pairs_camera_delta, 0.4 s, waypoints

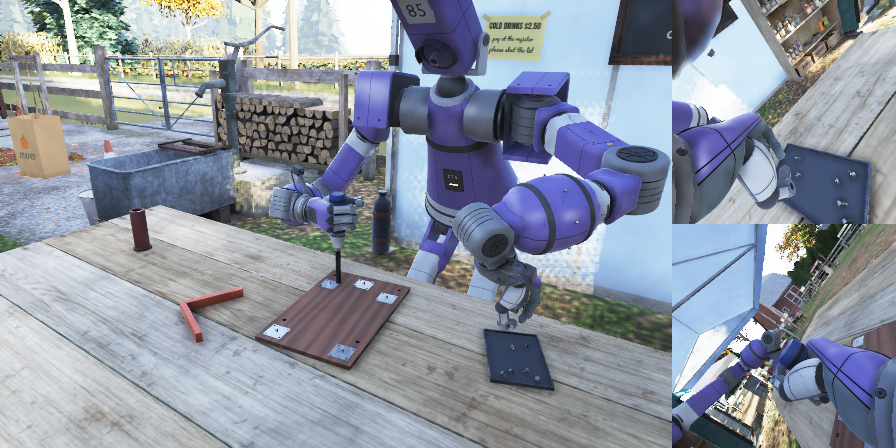R 67 -29 977, 100 -1 -6, -5 34 -94, 0, tips 35 64 102, 20 38 68, 5 37 67, -10 34 62. L 311 176 801, 0 93 36, -81 21 -55, 4, tips 18 -33 107, 18 -61 108, 6 -43 74, -10 -40 66. Base. Camera 498, 0 -94 -35

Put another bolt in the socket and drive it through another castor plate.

R: position x=+27 y=+17 z=-6 rotation rx=+3.9 ry=-3.2 rz=+8.7 thumb thumb_x=+0 thumb_y=+2 thumb_z=-1 index index_x=+1 index_y=+7 index_z=-10 middle middle_x=+0 middle_y=+7 middle_z=-9 ring ring_x=-1 ring_y=+10 ring_z=-9 | L: position x=+0 y=+20 z=+7 rotation rx=+0.6 ry=-0.1 rz=-1.5 grip=+1 thumb thumb_x=+0 thumb_y=+0 thumb_z=+0 index index_x=+0 index_y=+1 index_z=+0 middle middle_x=+0 middle_y=+0 middle_z=+0 ring ring_x=+0 ring_y=+0 ring_z=+0 | base forward=+0 left=+0 turn_left=+0.0
